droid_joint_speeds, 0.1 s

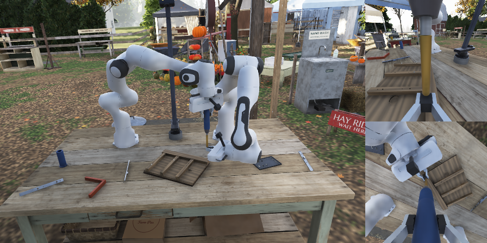R joints 19 26 46 92 -20 70 39, 418 191 329, 0 0 -100, 50 -87 0, 32. L joints -15 33 11 129 54 93 18, 422 198 123, -50 -87 -5, -87 50 0, 0. Camera 1645 69 798, -93 -1 -38, 1 100 -5

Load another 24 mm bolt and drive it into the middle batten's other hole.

[0.00, 0.00, 0.00, 0.00, 0.00, 0.00, 0.00, 1.00, 0.00, 0.00, 0.00, 0.00, 0.00, 0.00, 0.00, 1.00]
